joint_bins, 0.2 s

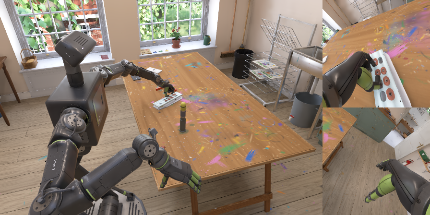R joints 52 82 -37 118 -107 75 -146, 444 -375 321, 0 0 -100, 100 0 0, 96, tips 15 -12 123, 21 106 124, 4 106 125, -13 107 122, -28 104 102. L joints 58 70 -99 42 117 -16 16, 454 714 42, 17 -11 -98, -66 -75 -3, 17, tips 17 -24 107, 17 -70 108, 7 -43 74, -10 -40 66, -22 -39 59. Torso joints 456. Base. Camera 397 -891 980, -1 84 -55, 100 -1 -3

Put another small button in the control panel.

128 128 128 128 128 128 128 255 128 128 128 128 128 128 128 128 128 128 128 128 128 128 128 142 139 118 146 109 127 144 48 128 128 128 128 128 128 128 128 128 128 128 128 128 128 128 128 128 128 128
